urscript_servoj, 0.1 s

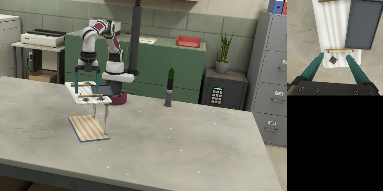R joints -2 47 50 -31 99 -53, 522 18 224, 0 -1 -100, -41 91 -1, 76. Camera 1778 473 669, -94 -15 -32, -19 98 9
servoj([-0.0363, 0.8193, 0.8798, -0.5323, 1.7266, -0.9177])
rq_move(12)

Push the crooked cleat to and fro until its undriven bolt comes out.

servoj([-0.0632, 0.6377, 1.2052, -0.4518, 1.5487, -0.8147])
